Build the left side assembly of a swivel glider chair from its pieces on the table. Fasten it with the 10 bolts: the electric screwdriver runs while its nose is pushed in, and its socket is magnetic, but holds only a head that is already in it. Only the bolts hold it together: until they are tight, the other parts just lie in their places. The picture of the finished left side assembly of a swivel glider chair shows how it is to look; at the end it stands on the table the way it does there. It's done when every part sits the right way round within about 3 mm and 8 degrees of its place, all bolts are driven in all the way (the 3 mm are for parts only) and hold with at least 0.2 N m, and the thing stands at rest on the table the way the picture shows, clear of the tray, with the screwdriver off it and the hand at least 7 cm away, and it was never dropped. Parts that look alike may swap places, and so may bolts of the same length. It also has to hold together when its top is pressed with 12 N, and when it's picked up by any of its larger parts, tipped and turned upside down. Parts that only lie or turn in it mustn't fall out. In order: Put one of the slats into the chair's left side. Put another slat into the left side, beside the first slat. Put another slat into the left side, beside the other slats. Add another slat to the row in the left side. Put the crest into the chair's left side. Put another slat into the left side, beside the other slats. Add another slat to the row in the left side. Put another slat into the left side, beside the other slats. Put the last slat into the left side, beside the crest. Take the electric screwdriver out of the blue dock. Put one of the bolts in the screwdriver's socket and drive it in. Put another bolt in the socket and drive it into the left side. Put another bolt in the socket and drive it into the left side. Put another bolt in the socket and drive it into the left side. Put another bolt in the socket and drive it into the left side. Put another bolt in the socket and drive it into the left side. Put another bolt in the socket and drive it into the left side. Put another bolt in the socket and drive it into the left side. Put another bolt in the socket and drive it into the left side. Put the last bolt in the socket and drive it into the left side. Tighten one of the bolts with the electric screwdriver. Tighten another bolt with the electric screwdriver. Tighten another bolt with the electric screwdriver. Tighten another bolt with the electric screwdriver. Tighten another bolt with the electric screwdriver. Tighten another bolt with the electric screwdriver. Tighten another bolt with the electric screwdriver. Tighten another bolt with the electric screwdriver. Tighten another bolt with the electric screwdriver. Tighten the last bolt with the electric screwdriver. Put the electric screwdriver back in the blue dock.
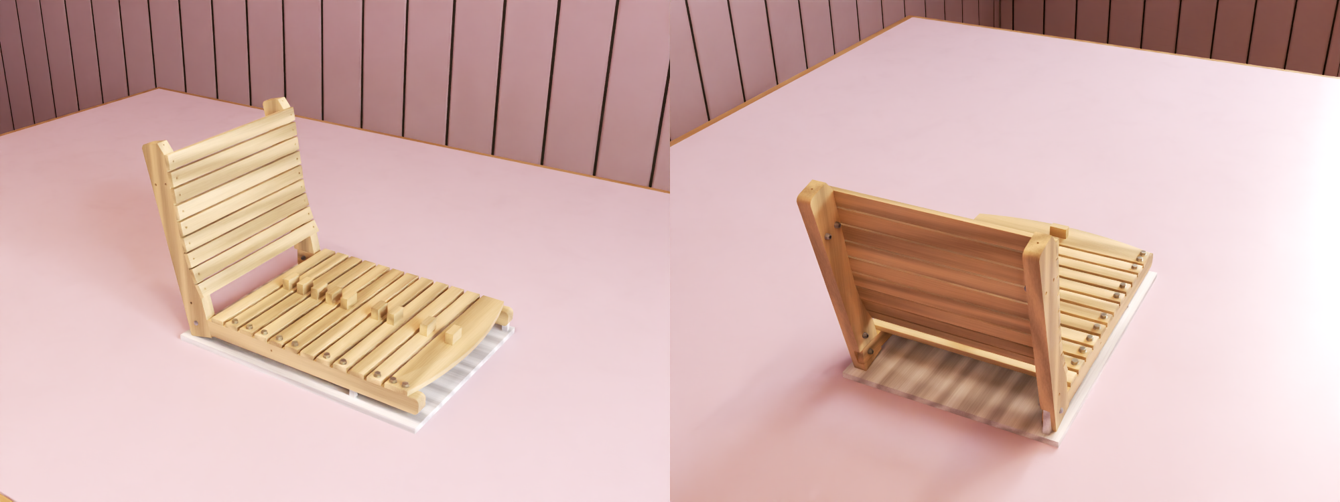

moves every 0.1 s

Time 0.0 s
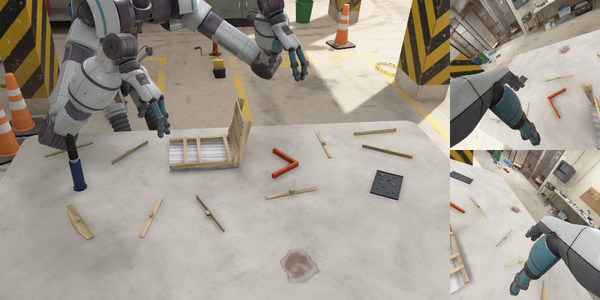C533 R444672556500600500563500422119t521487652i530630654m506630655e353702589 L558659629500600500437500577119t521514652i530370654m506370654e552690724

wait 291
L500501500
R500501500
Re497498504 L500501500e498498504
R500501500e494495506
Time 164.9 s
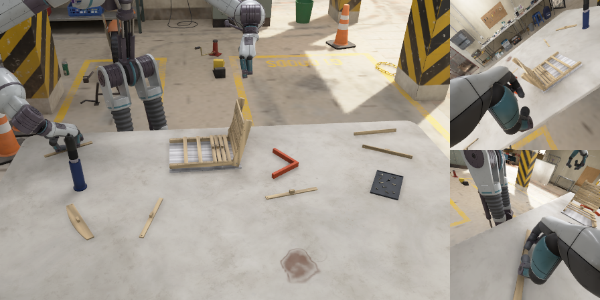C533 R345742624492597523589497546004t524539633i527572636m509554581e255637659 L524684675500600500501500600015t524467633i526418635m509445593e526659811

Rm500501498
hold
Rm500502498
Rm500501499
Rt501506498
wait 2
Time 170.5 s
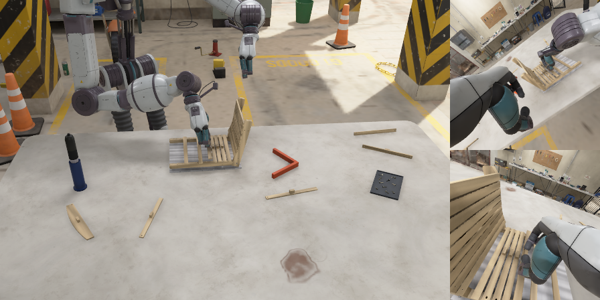C533 R487730612524597497499497400005t524539633i527572636m509556579e362706661 L524684675500600500501500600015t524467633i526418635m509445593e526659811

R500506499500500500500
hold
R499502500
hold
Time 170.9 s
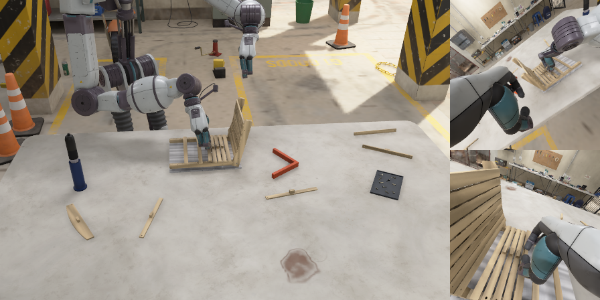C533 R486732612524597497499497400005t524539633i527572636m509556579e362706662 L524684675500600500501500600015t524467633i526418635m509445593e526659811

hold
hold
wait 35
R500501500
R500502501
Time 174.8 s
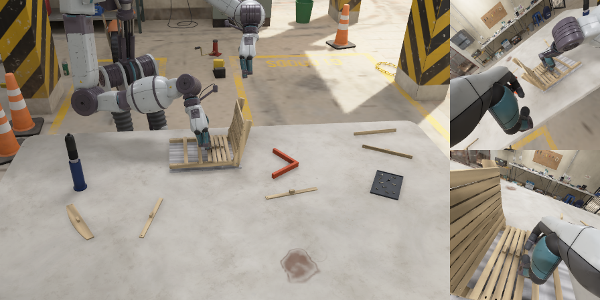C533 R486732612524597497499497400005t524539633i527572636m509556579e362706662 L524684675500600500501500600015t524467633i526418635m509445593e526659811

R500503501
R500502500
R500502499
hold
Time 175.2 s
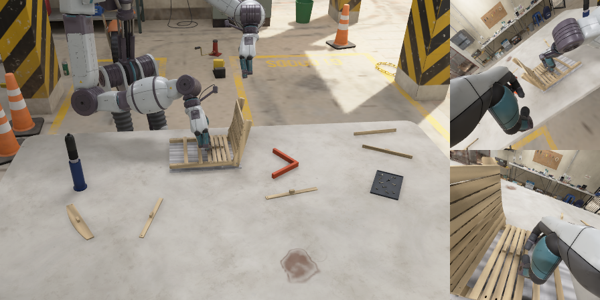C533 R486733612524597497499497400005t524539633i527572636m509556579e361706662 L524684675500600500501500600015t524467633i526418635m509445593e526659811

hold
R500501500
R500502500
R500503500
hold
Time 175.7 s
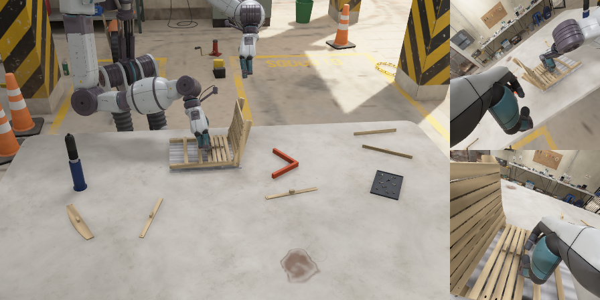C533 R486734612524597497499497400005t524539633i527572636m509556579e361706662 L524684675500600500501500600015t524467633i526418635m509445593e526659811

hold
hold
hold
Rt501504499
hold
hold
hold
hold
hold
Rt500504499
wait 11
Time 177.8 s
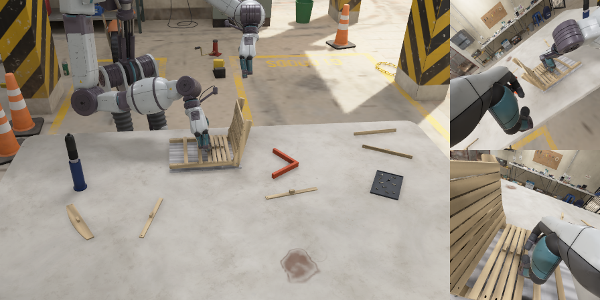C533 R486734612524597497499497400005t524539633i527572636m509556579e361706662 L524684675500600500501500600015t524467633i526418635m509445593e526659811

R501501500
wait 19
Rt500502499i500498499
Rt500499500i500501500
hold
Rt500499500i500501500
Rt500499500i500501500
Rt500498500i500502500
